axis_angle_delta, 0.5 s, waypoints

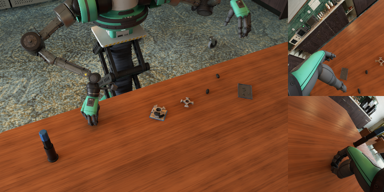R 414 -321 776, 0 0 -100, 79 -61 0, 11, tips 16 33 124, 24 59 125, 6 59 125, -10 41 57, -22 41 51. L 463 401 1142, 0 0 -100, -100 0 0, 96, tips 15 12 123, 21 -106 124, 4 -106 125, -13 -107 122, -28 -104 102. Base. Camera 1290 -500 1810, -63 33 -70, 44 90 2

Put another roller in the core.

right position: -0.1 -0.1 2.4; gripper: 0.0; thumb: 0.0 1.3 -0.4; index: -0.1 -0.6 -0.2; middle: 0.0 -0.8 -0.3; ring: -0.1 0.1 -0.1; little: 0.0 0.0 -0.1
left position: 0.0 0.0 0.0
base: 0.0 0.0 0.0
